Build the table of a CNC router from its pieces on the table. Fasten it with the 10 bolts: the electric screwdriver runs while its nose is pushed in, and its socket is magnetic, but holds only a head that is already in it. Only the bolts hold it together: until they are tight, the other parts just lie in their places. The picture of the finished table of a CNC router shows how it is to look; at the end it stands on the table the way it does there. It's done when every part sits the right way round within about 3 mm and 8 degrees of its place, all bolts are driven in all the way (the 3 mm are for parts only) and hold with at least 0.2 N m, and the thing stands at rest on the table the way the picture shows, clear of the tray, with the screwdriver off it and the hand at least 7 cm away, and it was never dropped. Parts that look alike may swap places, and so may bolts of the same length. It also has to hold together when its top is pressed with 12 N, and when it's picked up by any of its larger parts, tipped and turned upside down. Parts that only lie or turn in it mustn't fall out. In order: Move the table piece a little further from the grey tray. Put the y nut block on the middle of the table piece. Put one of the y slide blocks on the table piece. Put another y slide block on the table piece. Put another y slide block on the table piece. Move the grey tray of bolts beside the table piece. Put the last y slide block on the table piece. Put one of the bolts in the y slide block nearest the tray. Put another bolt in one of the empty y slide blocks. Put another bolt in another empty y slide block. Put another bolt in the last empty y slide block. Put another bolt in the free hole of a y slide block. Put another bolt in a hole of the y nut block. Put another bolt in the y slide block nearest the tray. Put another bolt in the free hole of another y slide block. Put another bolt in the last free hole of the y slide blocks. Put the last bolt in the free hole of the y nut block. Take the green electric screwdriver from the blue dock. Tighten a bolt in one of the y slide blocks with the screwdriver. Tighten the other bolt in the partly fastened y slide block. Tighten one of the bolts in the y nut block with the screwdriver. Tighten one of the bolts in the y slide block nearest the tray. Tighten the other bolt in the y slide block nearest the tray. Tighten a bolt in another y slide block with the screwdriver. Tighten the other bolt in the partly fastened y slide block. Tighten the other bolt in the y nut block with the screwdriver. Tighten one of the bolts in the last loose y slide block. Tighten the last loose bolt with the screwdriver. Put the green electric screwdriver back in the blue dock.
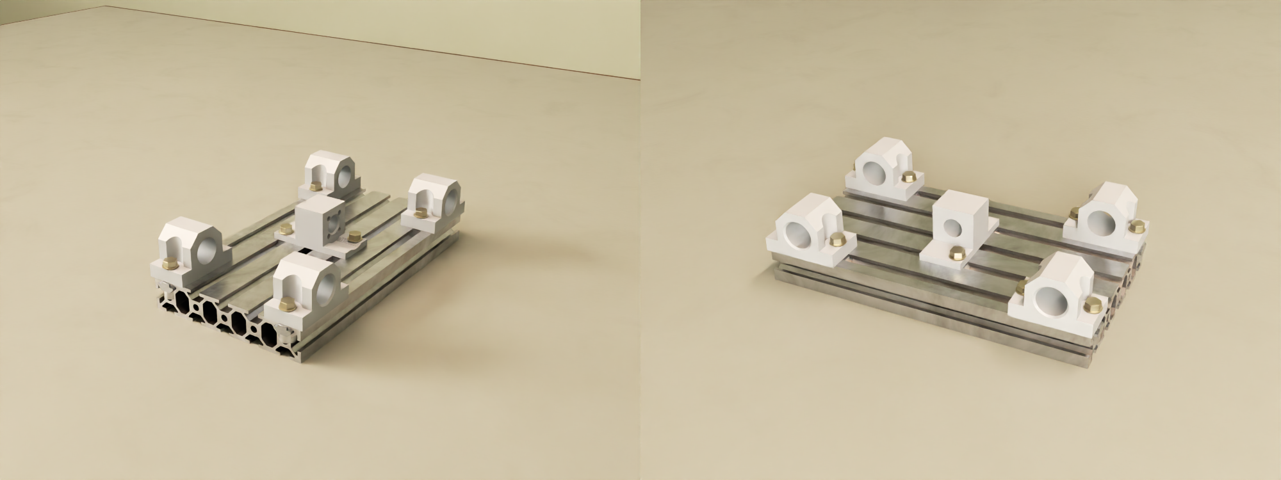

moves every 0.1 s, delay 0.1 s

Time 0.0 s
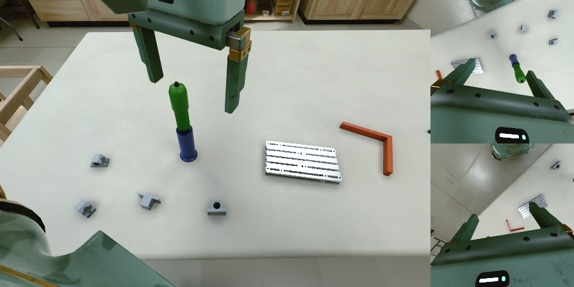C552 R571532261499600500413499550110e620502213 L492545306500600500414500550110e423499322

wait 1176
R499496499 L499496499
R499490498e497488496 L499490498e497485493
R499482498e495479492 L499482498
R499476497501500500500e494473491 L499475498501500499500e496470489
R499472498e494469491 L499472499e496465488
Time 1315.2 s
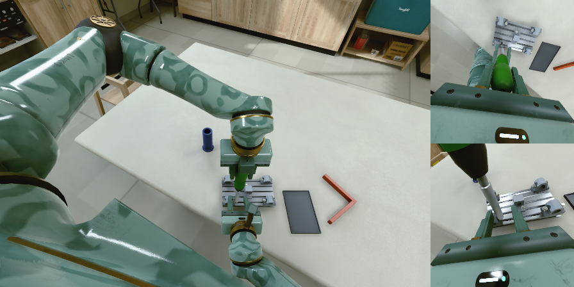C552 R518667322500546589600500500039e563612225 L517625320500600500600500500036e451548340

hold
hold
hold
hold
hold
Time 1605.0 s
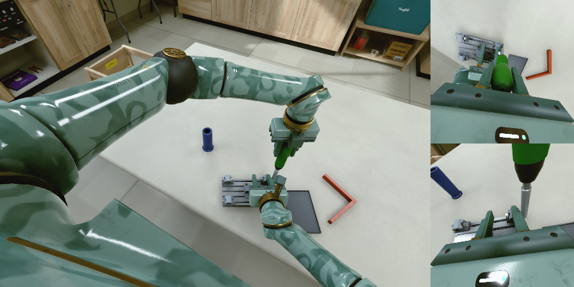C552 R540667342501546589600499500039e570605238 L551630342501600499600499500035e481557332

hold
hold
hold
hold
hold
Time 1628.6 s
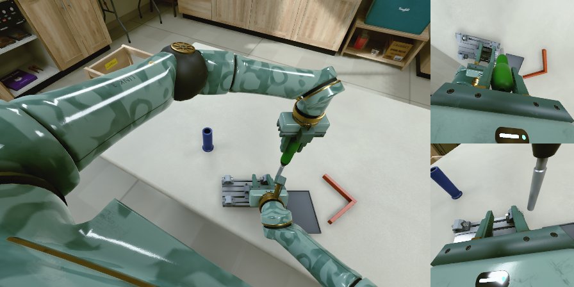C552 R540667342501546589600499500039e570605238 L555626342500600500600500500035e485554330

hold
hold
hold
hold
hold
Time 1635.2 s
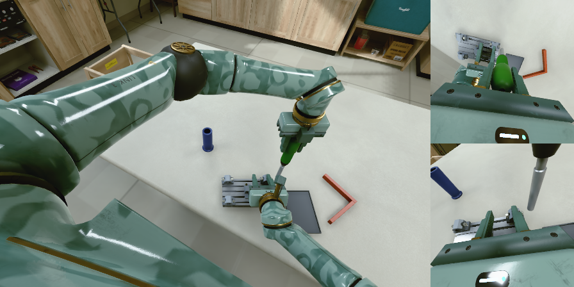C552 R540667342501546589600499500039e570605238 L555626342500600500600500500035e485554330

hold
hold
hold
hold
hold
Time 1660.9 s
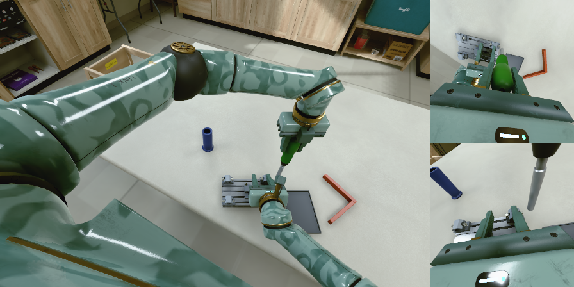C552 R540667342501546589600499500039e570605238 L555626342500600500600500500035e485554330

hold
hold
hold
hold
hold
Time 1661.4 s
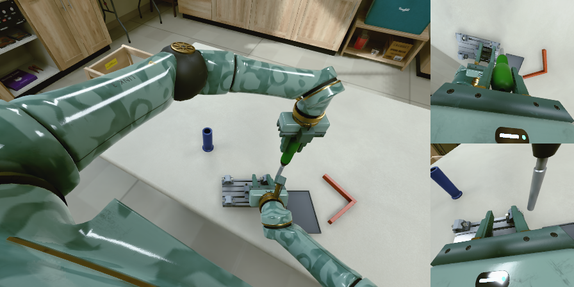C552 R540667342501546589600499500039e570605238 L555626342500600500600500500035e485554330

hold
hold
hold
hold
hold
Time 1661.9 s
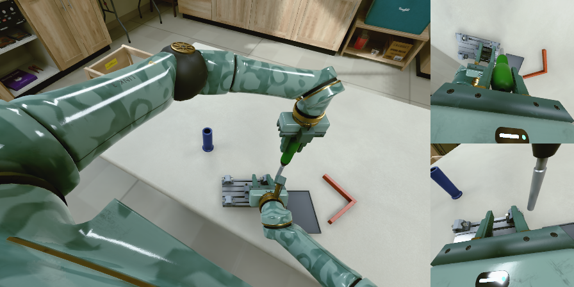C552 R540667342501546589600499500039e570605238 L555626342500600500600500500035e485554330

hold
hold
hold
hold
hold
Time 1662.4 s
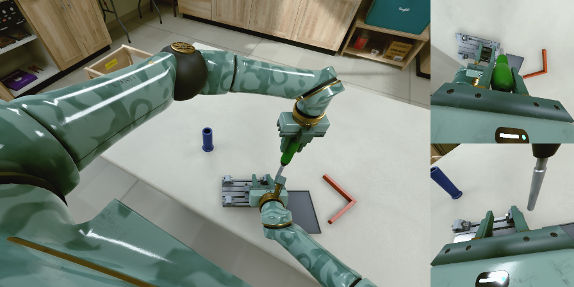C552 R540667342501546589600499500039e570605238 L555626342500600500600500500035e485554330

hold
hold
hold
hold
hold
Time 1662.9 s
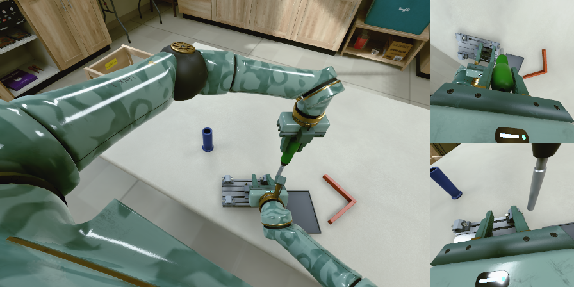C552 R540667342501546589600499500039e570605238 L555626342500600500600500500035e485554330

hold
hold
hold
hold
hold
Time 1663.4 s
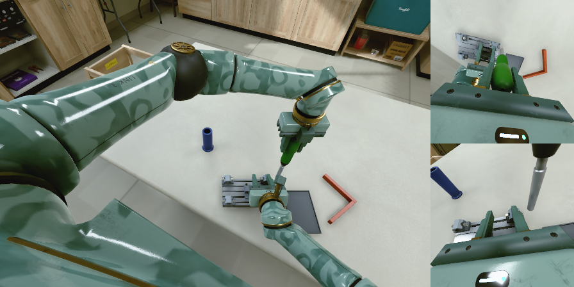C552 R540667342501546589600499500039e570605238 L555626342500600500600500500035e485554330

hold
hold
hold
hold
hold
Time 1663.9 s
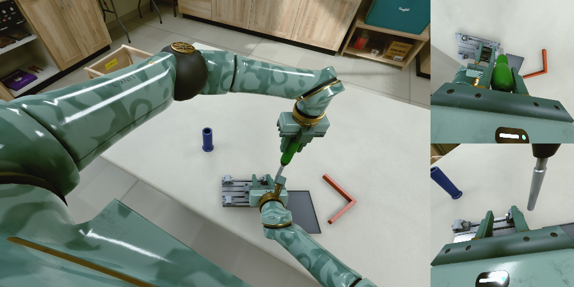C552 R540667342501546589600499500039e570605238 L555626342500600500600500500035e485554330

hold
hold
hold
hold
hold
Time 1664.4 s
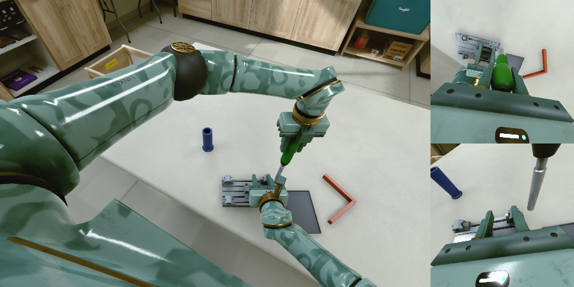C552 R540667342501546589600499500039e570605238 L555626342500600500600500500035e485554330

hold
hold
hold
hold
hold
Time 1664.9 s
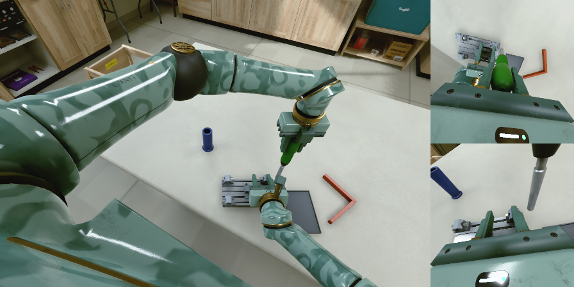C552 R540667342501546589600499500039e570605238 L555626342500600500600500500035e485554330

hold
hold
hold
hold
hold
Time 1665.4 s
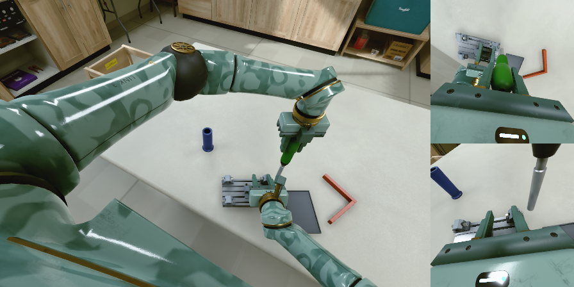C552 R540667342501546589600499500039e570605238 L555626342500600500600500500035e485554330

hold
hold
hold
hold
hold
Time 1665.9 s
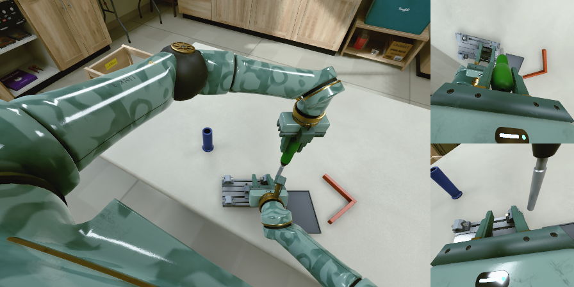C552 R540667342501546589600499500039e570605238 L555626342500600500600500500035e485554330

hold
hold
hold
hold
hold
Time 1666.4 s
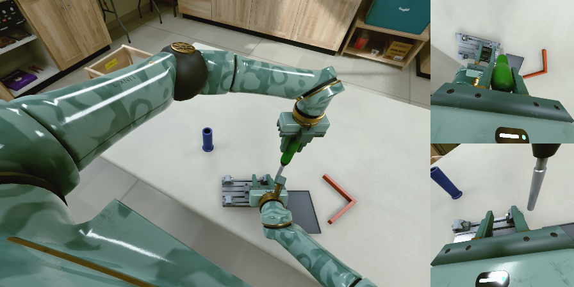C552 R540667342501546589600499500039e570605238 L555626342500600500600500500035e485554330

hold
hold
hold
hold
hold
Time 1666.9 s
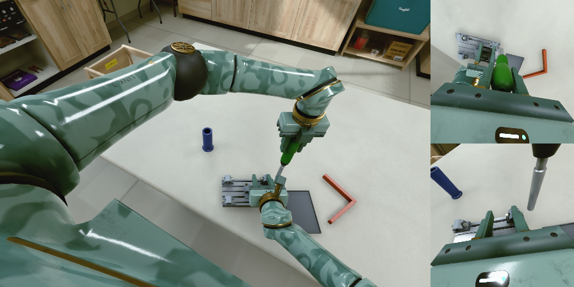C552 R540667342501546589600499500039e570605238 L555626342500600500600500500035e485554330

hold
hold
hold
hold
hold
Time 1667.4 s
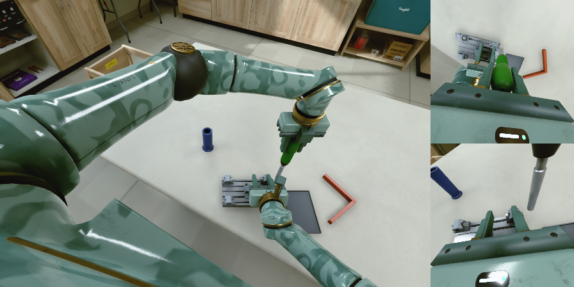C552 R540667342501546589600499500039e570605238 L555626342500600500600500500035e485554330

hold
hold
hold
hold
hold
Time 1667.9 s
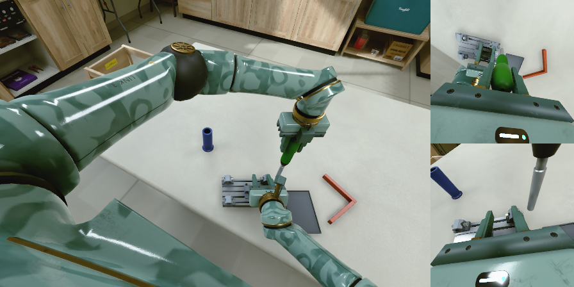C552 R540667342501546589600499500039e570605238 L555626342500600500600500500035e485554330

hold
hold
hold
hold
hold
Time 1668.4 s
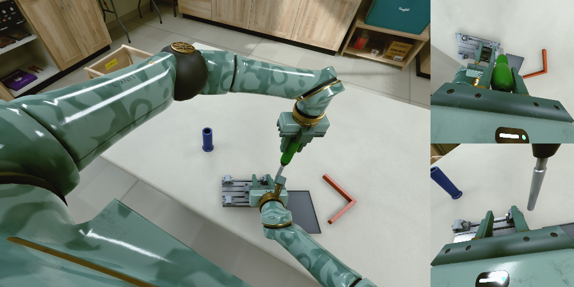C552 R540667342501546589600499500039e570605238 L555626342500600500600500500035e485554330

hold
hold
hold
hold
hold
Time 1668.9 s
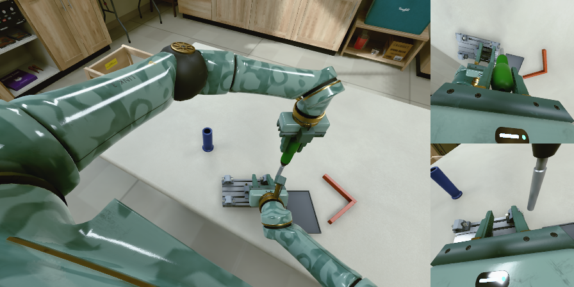C552 R540667342501546589600499500039e570605238 L555626342500600500600500500035e485554330

hold
hold
hold
hold
hold
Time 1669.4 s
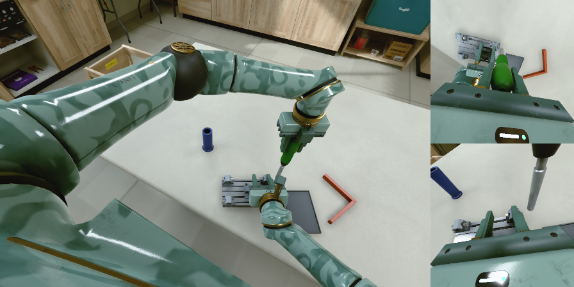C552 R540667342501546589600499500039e570605238 L555626342500600500600500500035e485554330

hold
hold
hold
hold
hold
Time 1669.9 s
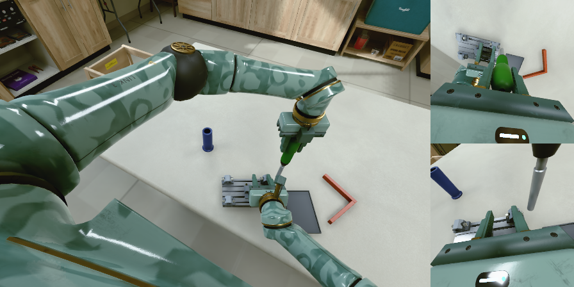C552 R540667342501546589600499500039e570605238 L555626342500600500600500500035e485554330

hold
hold
hold
hold
hold
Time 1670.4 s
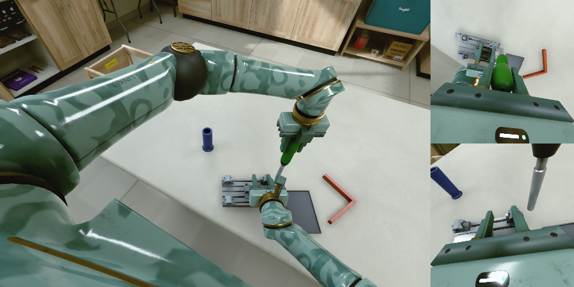C552 R540667342501546589600499500039e570605238 L555626342500600500600500500035e485554330

hold
hold
hold
hold
hold
hold
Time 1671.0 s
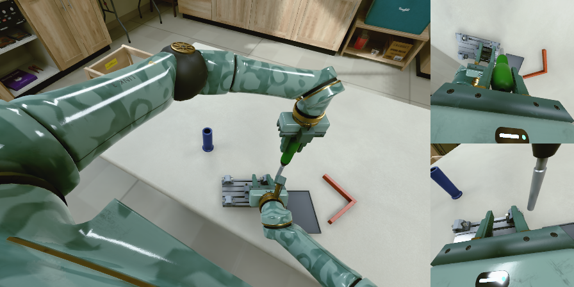C552 R540667342501546589600499500039e570605238 L555626342500600500600500500035e485554330

hold
hold
hold
hold
hold
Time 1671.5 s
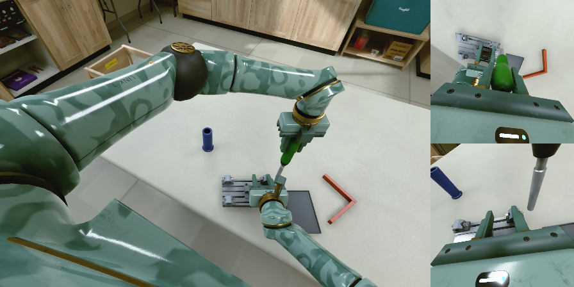C552 R540667342501546589600499500039e570605238 L555626342500600500600500500035e485554330

hold
hold
hold
hold
hold
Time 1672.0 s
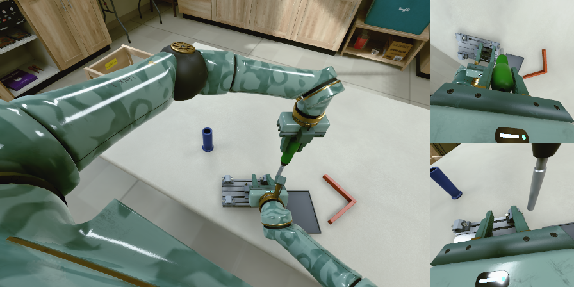C552 R540667342501546589600499500039e570605238 L555626342500600500600500500035e485554330

hold
hold
hold
hold
hold
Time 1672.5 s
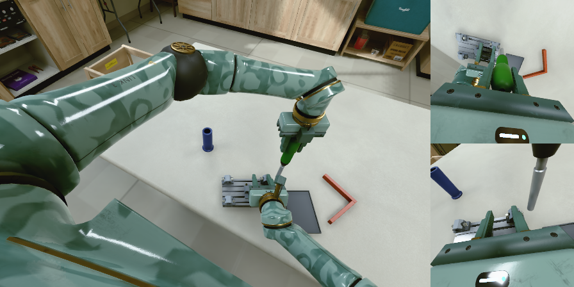C552 R540667342501546589600499500039e570605238 L555626342500600500600500500035e485554330

hold
hold
hold
hold
hold
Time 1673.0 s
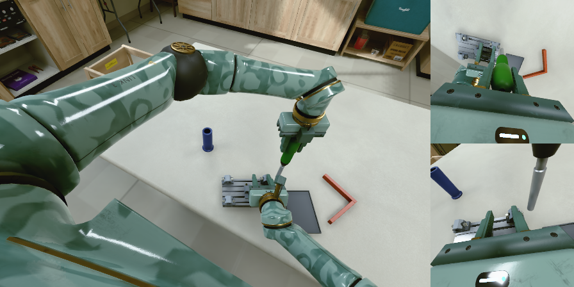C552 R540667342501546589600499500039e570605238 L555626342500600500600500500035e485554330

hold
hold
hold
hold
hold
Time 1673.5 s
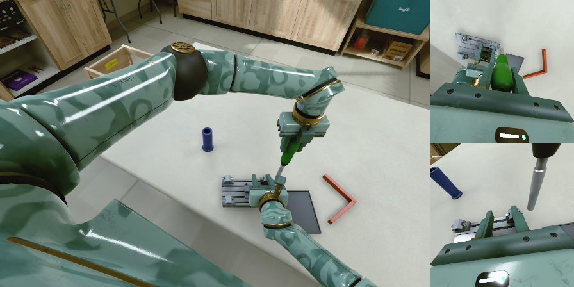C552 R540667342501546589600499500039e570605238 L555626342500600500600500500035e485554330

hold
hold
hold
hold
hold
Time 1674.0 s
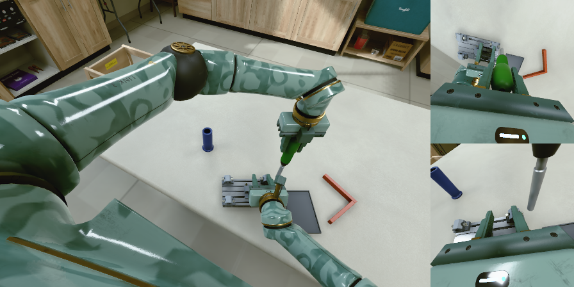C552 R540667342501546589600499500039e570605238 L555626342500600500600500500035e485554330

hold
hold
hold
hold
hold
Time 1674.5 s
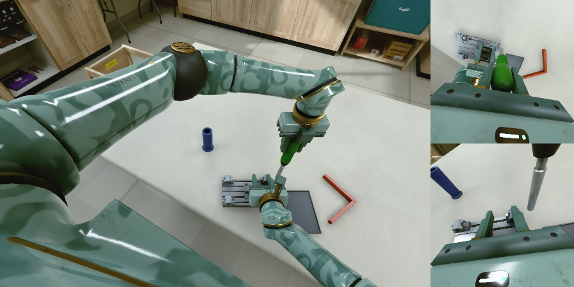C552 R540667342501546589600499500039e570605238 L555626342500600500600500500035e485554330

hold
hold
hold
hold
hold
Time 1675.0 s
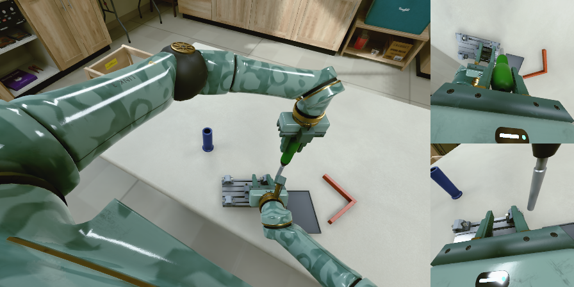C552 R540667342501546589600499500039e570605238 L555626342500600500600500500035e485554330

hold
hold
hold
hold
hold
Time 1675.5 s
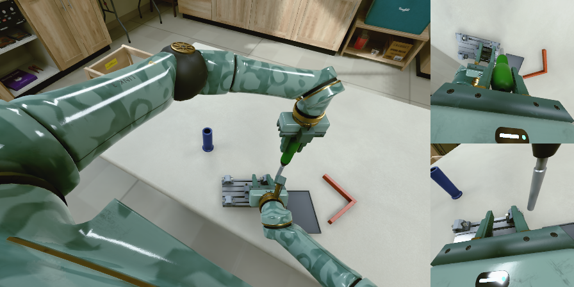C552 R540667342501546589600499500039e570605238 L555626342500600500600500500035e485554330

hold
hold
hold
hold
hold
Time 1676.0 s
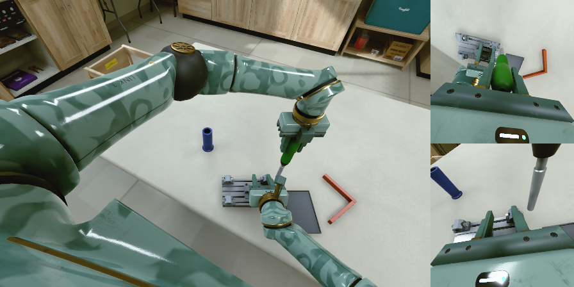C552 R540667342501546589600499500039e570605238 L555626342500600500600500500035e485554330

hold
hold
hold
hold
hold
hold
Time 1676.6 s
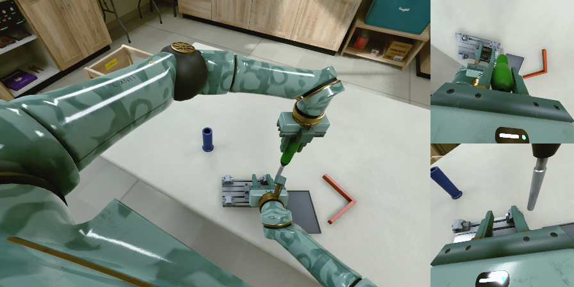C552 R540667342501546589600499500039e570605238 L555626342500600500600500500035e485554330

hold
hold
hold
hold
hold
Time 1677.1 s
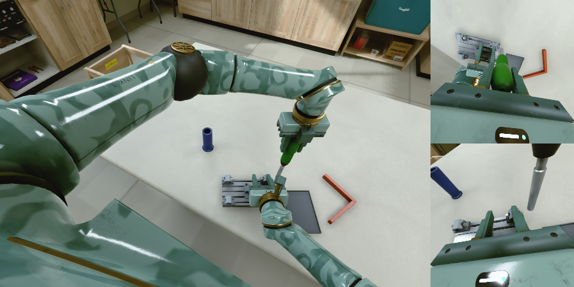C552 R540667342501546589600499500039e570605238 L555626342500600500600500500035e485554330

hold
hold
hold
hold
hold
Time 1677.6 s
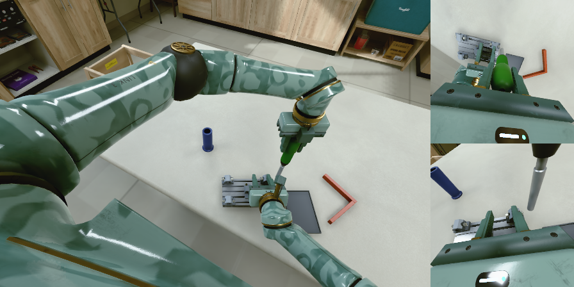C552 R540667342501546589600499500039e570605238 L555626342500600500600500500035e485554330

hold
hold
hold
hold
hold
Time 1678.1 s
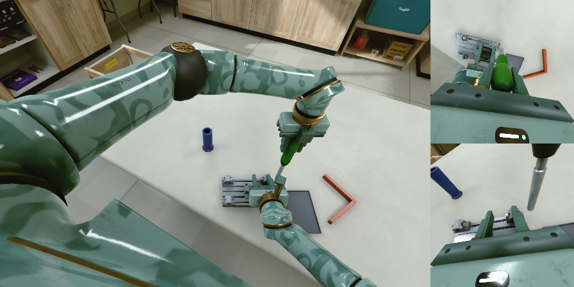C552 R540667342501546589600499500039e570605238 L555626342500600500600500500035e485554330

hold
hold
hold
hold
hold
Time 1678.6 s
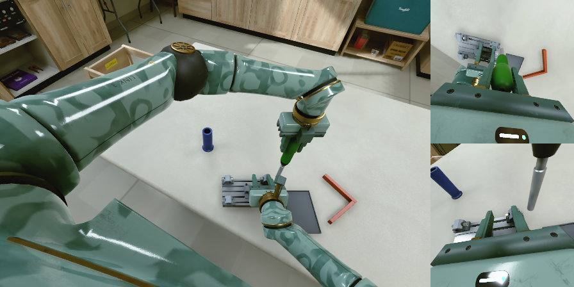C552 R540667342501546589600499500039e570605238 L555626342500600500600500500035e485554330

hold
hold
hold
hold
hold
hold
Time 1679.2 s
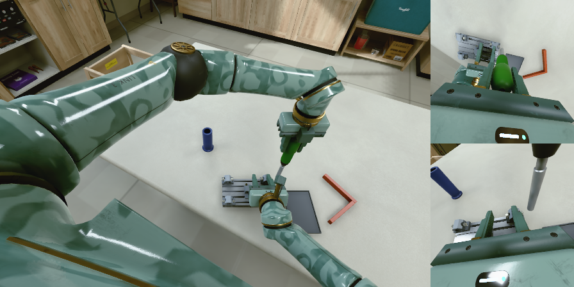C552 R540667342501546589600499500039e570605238 L555626342500600500600500500035e485554330

hold
hold
hold
hold
hold
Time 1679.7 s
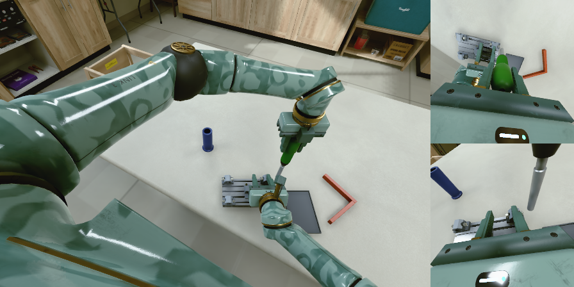C552 R540667342501546589600499500039e570605238 L555626342500600500600500500035e485554330

hold
hold
hold
hold
hold
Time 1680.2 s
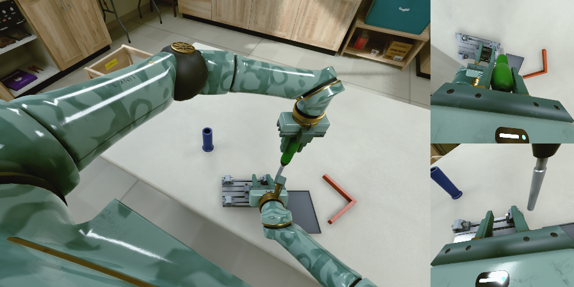C552 R540667342501546589600499500039e570605238 L555626342500600500600500500035e485554330

hold
hold
hold
hold
hold
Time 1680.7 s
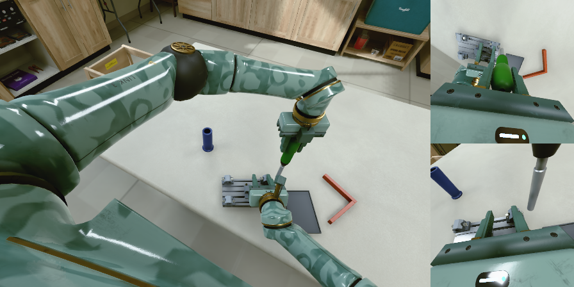C552 R540667342501546589600499500039e570605238 L555626342500600500600500500035e485554330

hold
hold
hold
hold
hold
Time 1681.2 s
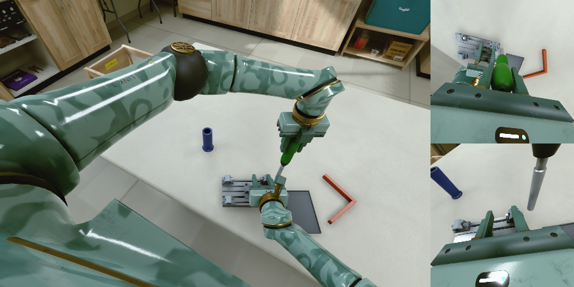C552 R540667342501546589600499500039e570605238 L555626342500600500600500500035e485554330

hold
hold
hold
hold
hold
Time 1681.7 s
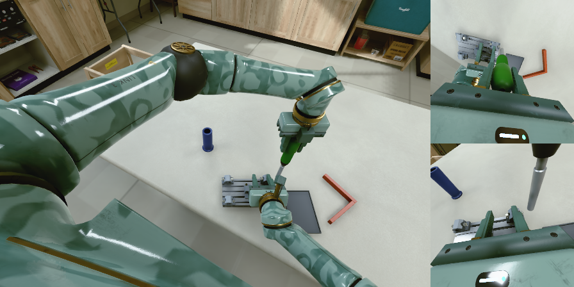C552 R540667342501546589600499500039e570605238 L555626342500600500600500500035e485554330

hold
hold
hold
hold
hold
hold
